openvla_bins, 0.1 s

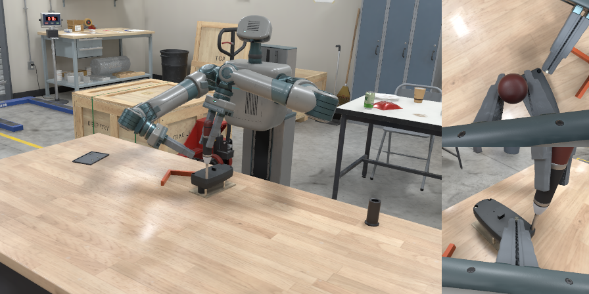R -112 27 1764, 85 50 15, -2 33 -94, 2. L -52 -15 1697, -32 94 10, -57 -27 78, 33. Camera 730, 3 -95 -31

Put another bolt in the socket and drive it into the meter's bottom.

137 137 131 128 128 128 0 128 128 128 128 128 128 31
